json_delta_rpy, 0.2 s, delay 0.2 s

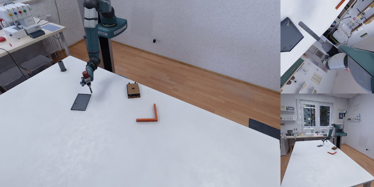R 280 -651 153, -27 -96 -3, 96 -27 5, 0, tips 35 65 102, 20 40 64, 6 40 64. Base. Camera 942 -1101 780, -31 63 -71, 89 46 2

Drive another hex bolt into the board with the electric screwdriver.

{"arm": {"position": {"x": -12.7, "y": -8.7, "z": -4.1}, "rotation": {"roll": -0.5, "pitch": -0.4, "yaw": -1.3}}}
